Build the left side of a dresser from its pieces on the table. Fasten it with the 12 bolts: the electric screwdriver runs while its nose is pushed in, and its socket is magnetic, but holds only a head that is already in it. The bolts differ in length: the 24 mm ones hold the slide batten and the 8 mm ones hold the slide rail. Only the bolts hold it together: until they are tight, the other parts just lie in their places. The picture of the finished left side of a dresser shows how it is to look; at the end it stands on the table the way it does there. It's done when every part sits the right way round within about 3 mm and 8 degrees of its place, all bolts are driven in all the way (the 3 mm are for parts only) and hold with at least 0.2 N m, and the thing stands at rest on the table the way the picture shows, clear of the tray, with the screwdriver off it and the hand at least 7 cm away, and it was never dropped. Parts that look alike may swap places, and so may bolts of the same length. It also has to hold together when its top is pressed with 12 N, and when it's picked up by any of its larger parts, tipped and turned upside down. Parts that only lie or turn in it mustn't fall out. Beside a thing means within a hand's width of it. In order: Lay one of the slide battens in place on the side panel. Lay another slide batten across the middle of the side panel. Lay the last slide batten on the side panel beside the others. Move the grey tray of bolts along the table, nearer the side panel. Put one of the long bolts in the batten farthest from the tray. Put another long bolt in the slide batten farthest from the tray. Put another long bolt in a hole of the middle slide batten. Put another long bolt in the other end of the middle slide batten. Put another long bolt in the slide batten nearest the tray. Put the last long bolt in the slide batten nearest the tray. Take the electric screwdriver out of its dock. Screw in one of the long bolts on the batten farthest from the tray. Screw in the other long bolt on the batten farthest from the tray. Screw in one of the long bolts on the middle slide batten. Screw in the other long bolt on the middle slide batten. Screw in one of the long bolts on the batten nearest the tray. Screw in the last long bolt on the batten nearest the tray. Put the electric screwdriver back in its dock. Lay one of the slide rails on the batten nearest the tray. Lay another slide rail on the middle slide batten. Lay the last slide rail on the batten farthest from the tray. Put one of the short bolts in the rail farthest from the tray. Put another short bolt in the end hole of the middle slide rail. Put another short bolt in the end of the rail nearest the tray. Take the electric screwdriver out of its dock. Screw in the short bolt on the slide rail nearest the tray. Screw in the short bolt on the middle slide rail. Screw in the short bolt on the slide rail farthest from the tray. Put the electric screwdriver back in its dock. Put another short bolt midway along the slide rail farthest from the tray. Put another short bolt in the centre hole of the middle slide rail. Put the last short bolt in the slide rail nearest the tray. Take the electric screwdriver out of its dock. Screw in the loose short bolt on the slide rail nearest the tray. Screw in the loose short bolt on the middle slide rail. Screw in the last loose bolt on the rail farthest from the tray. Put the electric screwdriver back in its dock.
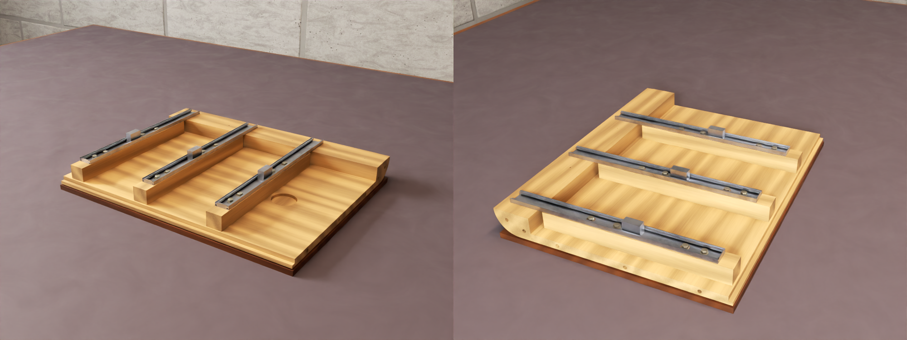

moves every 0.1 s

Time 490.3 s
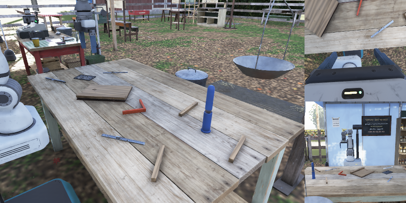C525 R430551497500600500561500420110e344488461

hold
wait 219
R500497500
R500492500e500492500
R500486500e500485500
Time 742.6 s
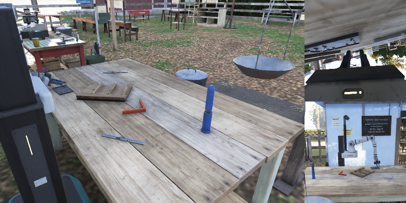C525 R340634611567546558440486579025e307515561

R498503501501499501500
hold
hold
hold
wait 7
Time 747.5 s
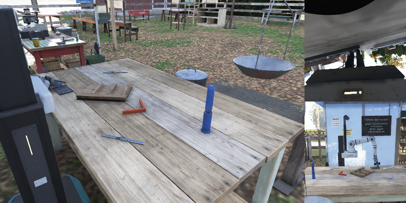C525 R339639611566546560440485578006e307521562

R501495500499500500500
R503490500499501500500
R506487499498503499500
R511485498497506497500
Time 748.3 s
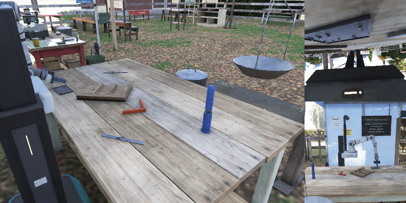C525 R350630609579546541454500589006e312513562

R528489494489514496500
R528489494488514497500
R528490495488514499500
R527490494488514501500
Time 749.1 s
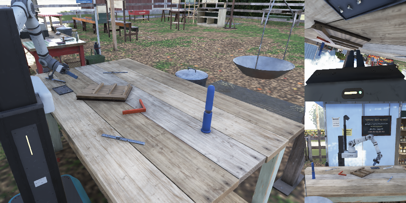C525 R373621604584552488491535593006e331510566

R526494495489511508500
R526494494489511510500
R526494494490511511500
R525495495492511512500
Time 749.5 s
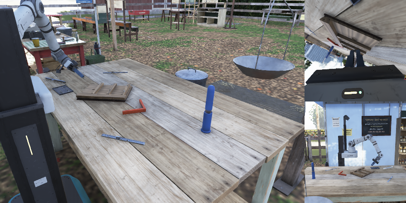C525 R385619601572560466500549587006e343509566

R524496496492510513500
R523498497493509514500
R523499497495508515500
R524499497496507516500
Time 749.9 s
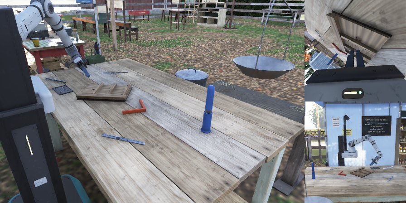C525 R395618600553569450501558581006e356509566

R524499497497507516500
R524501497499507517500
R523501498500506517500
R523501499502505517500
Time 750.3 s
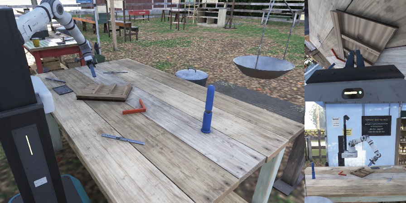C525 R405618599529578444494560580006e370511564

R523502499503504517500
R523502499505503517500
R523502499506503517500
R522502499508503517500
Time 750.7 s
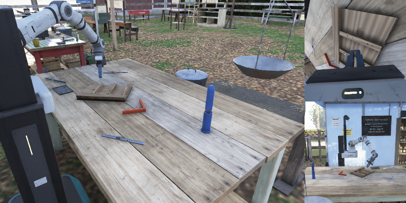C525 R415619598505586449484551584006e383513560

R522504499509502516500
R522505500510501515500
R522506501511501514500
R522506501513500513500
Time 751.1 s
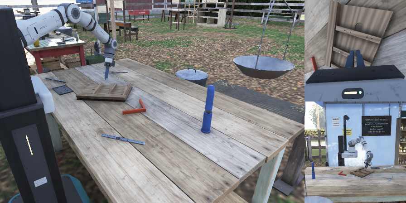C525 R424621598483591462476534591006e395516555

R523505502514500512500
R522505502514500511500
R520506502514500509500
R516507501512500507500
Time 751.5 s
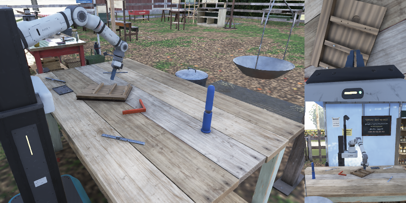C525 R434624599467593481472510595006e405518549

R512506501508499505500
R507505501505499502500
R502504501502500501500
R500502500
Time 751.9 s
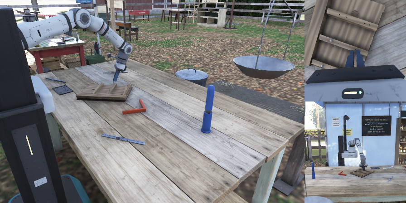C525 R437626600463592489470500596006e408521547

R500501500
hold
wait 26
R500500500
R500501500
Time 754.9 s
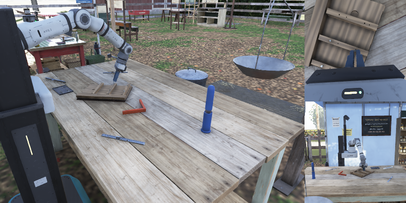C525 R437626600463592488471500596006e408521547

R500503500499500499500
R499505500498500499500
R499505500498500499500
R500505500
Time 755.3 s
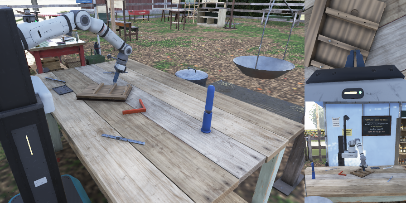C525 R437628600464592486471503596006e408523548

R500505500499500500500
R500506500
R500506500
R500505500
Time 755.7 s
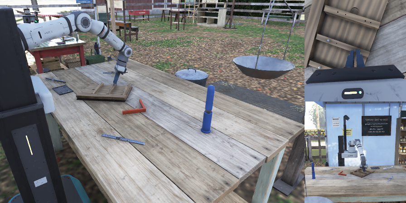C525 R437630600464592486471504596006e408525548

R500505500
R500505500
R500505500
R500504500
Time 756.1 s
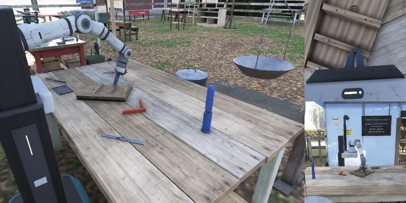C525 R437632600464592486471503596006e408527548

hold
hold
R500500500
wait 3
R500500500500500500514
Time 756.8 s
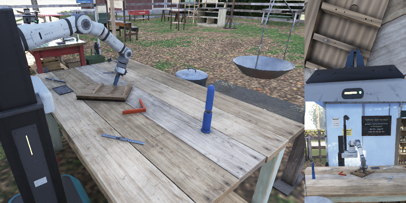C525 R437633600464592486471503596006e409528548

R500500500500500500507
hold
hold
hold
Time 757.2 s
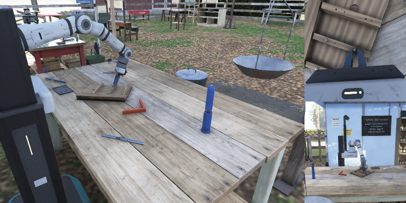C525 R437633600464592486471503596013e409528548

hold
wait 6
R500498500
R500496499
R499492499
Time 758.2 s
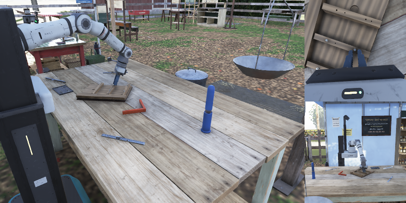C525 R437632599464592486471503596013e408527548

R497489499498500499500
R494487499495500497512
R490486499492500496500
R485487497489500494500
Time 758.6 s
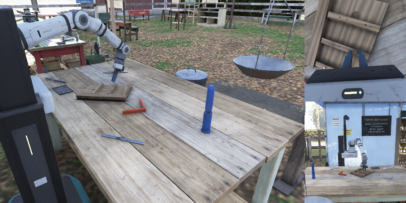C525 R434626599468592478471513595021e406522550

R481489496487500491500
R479490496486500489500
R477491496486499488500
R478490497487499487500
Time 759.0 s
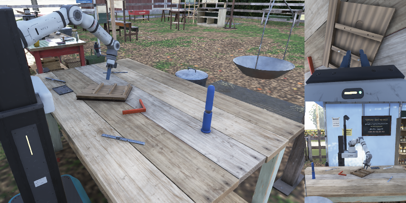C525 R424622597484590459475536590025e396517555

R478490498488499485500
R478491497489498485500
R478491498490497484500
R478492498492497484500
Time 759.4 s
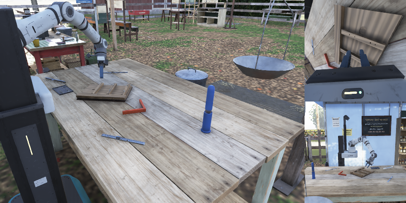C525 R415618596506584446483555582025e384513560

R477492498493496483500
R477492499495495483500
R477493499496495483500
R477494499498494483500
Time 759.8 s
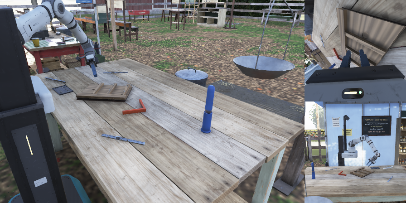C525 R405615596531575441493563577025e371509563

R477495499500493483500
R478495500501493483500
R479497501502493483500
R478498502503492484500
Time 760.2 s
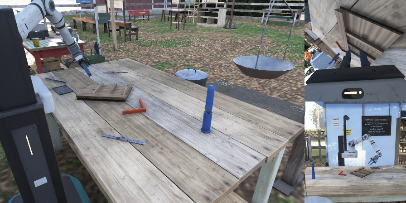C525 R397614596552566447500562578025e358506565

R477498502504490485500
R476499502506490486500
R476501502507490487500
R476503503508489488500
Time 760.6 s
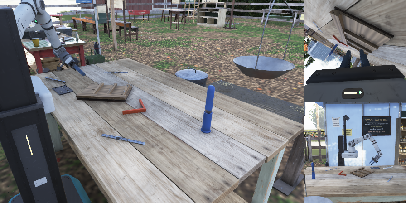C525 R385613597575556464500554584025e344505565

R475503504509488489500
R474503504510488491500
R474505503510487492500
R474507503511487493500
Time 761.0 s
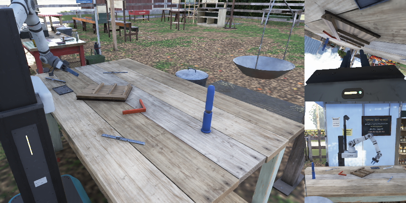C525 R374616599587548487490541590025e332505564

R474508503511487495500
R474508504511486496500
R474509504511486497500
R474510504512486499500
